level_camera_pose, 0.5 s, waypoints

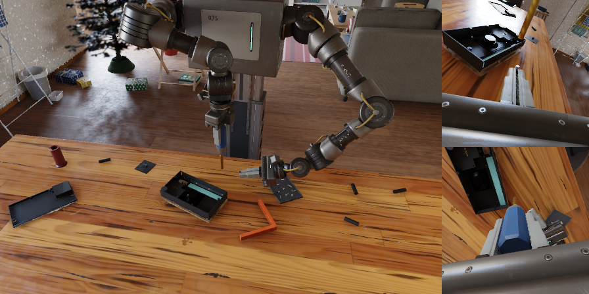R -9 639 857, 0 100 0, 52 -1 85, 34. L 71 807 857, -96 24 11, 8 -14 99, 2. Base. Camera 892, -1 62 78, 100 2 0
R498660464500600500552499585034 L518702464404524511508486599002 B500500500

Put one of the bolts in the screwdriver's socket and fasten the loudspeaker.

R498659464501600500552499585000 L502701464402516511511500599000
